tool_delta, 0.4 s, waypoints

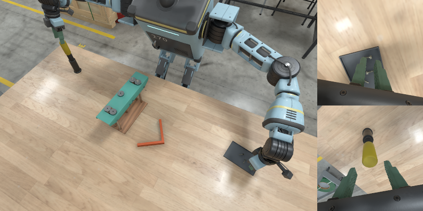R -542 653 854, -16 98 -15, 68 0 -74, 58. L 399 860 235, 0 100 0, -92 0 -40, 17. Base. Camera 901, -2 84 54, 100 2 0

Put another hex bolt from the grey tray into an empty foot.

R500500500 L471497483500500448500 B500500500
